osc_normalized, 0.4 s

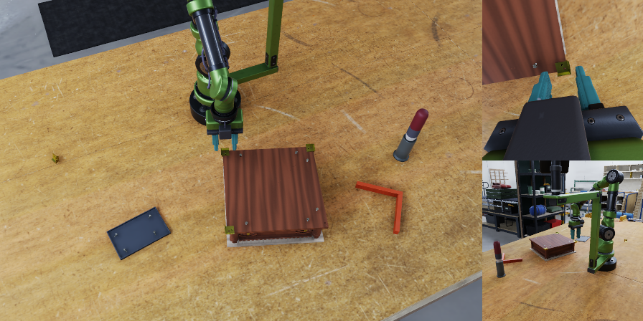R 243 -66 123, 0 0 -100, -35 -94 0, 40. Camera 943 -341 1097, -53 24 -81, 41 91 1

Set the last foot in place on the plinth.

[0.003, -0.001, 0.030, 0.000, 0.000, 0.000, 0.15]
